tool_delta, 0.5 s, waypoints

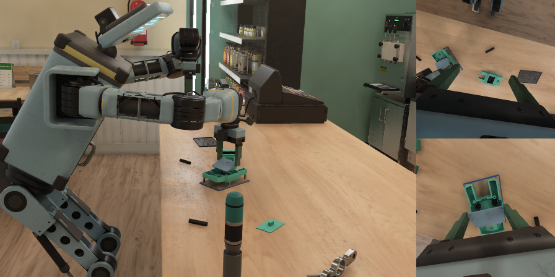R 82 496 1587, 0 100 1, 68 1 -74, 78. L -71 290 1767, 0 100 0, -11 0 99, 110. Base. Camera 578, 1 26 97, 100 -2 0

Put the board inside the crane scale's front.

R497501516500500500493
